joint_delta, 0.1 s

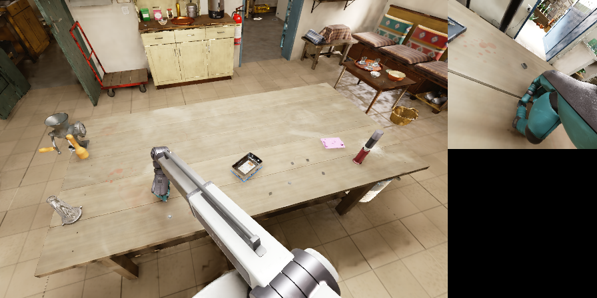R joints -22 72 266 23 -101 -142, 604 284 -2, 1 0 -100, -95 30 -1, 0, tips 18 36 104, 19 59 103, 7 33 75, -8 29 68, -17 31 60. Torso joints 685. Base. Camera 30 150 904, 65 -19 -73, -27 -96 0

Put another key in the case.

R500501500500500500501t500503499i501497499m500500501r500500498l500500501
